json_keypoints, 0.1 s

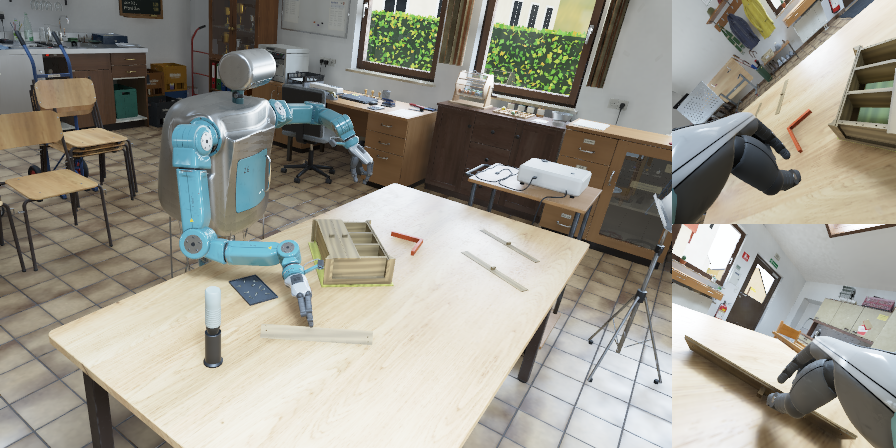R 552 -391 42, 47 -31 -83, 33 -81 49, 9, tips 15 29 124, 16 64 125, 6 43 74. L 430 332 217, 0 1 -100, -100 0 0, 10, tips 15 -29 124, 16 -64 125, 6 -43 74. Base. Camera 960 -1451 841, -30 87 -40, 93 36 10
{"right": {"points": [496.2, -354.2, 141.1, 547.1, -379.7, 34.5, 556.9, -403.3, 48.8], "thumb": [15.4, 29.4, 124.5], "index": [15.7, 63.9, 125.3], "middle": [6.3, 43.4, 74.1]}, "left": {"points": [430.0, 331.4, 337.4, 414.6, 332.5, 217.5, 444.4, 332.5, 217.4], "thumb": [15.1, -28.9, 124.1], "index": [15.5, -64.2, 125.0], "middle": [6.4, -43.3, 74.5]}, "base": [0.0, 0.0, 0.000]}

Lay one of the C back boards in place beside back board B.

{"right": {"points": [500.1, -362.8, 130.1, 551.3, -387.7, 23.4, 561.2, -411.7, 37.9], "thumb": [15.4, 29.1, 124.5], "index": [15.6, 64.4, 125.4], "middle": [6.2, 43.3, 74.5]}, "left": {"points": [429.9, 331.4, 337.4, 414.6, 332.4, 217.5, 444.2, 332.4, 217.4], "thumb": [15.0, -28.9, 124.1], "index": [15.3, -63.6, 124.9], "middle": [6.4, -43.3, 74.2]}}
